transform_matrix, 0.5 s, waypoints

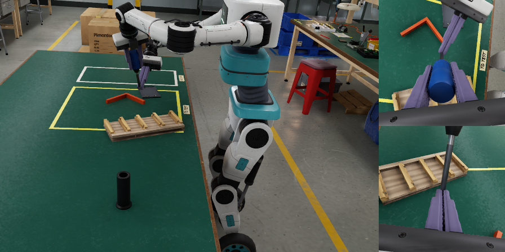R 487 -15 119, 14 82 -56, 99 -17 0, 1. L 499 64 245, -8 -45 -89, -90 -34 25, 35. Base. Camera 314 1519 724, -4 -89 -46, -100 0 7
right matrix: 0.093 0.985 0.143 0.487 0.547 -0.171 0.819 -0.015 0.832 0.002 -0.555 0.119; gripper: 0.001
left matrix: 0.419 -0.904 -0.078 0.499 -0.824 -0.343 -0.451 0.064 0.382 0.253 -0.889 0.245; gripper: 0.035
base: 0.000 0.000 0.000

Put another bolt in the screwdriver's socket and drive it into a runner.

right gripper: 0.012
left matrix: 0.419 -0.904 -0.082 0.499 -0.826 -0.342 -0.449 0.064 0.378 0.256 -0.890 0.245; gripper: 0.000
